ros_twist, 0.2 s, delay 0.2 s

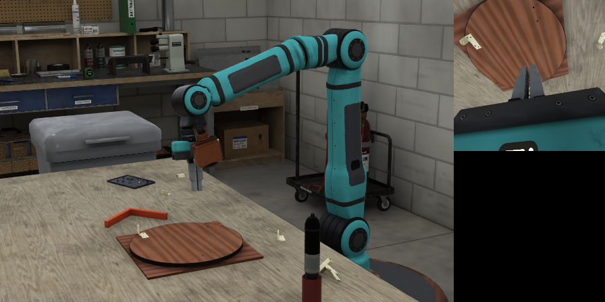R 612 143 153, 3 19 -98, -99 15 0, 4. Camera 1220 1724 644, -39 -89 -23, -91 41 -2

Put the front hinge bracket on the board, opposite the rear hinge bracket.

twist: {linear: {x: -0.207, y: 0.104, z: -0.017}, angular: {x: -0.11, y: 0.00, z: -0.16}}
gripper: {position: 0.007}
